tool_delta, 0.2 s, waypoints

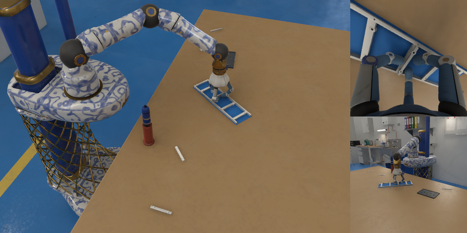R 195 1044 1171, 6 100 -2, 57 -5 -82, 22, tips 0 -19 132, 16 9 132, -16 10 133. Base. Camera 1056, -1 71 71, 100 1 0

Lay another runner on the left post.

R500500493500500500501t500500500i500500500m500500499
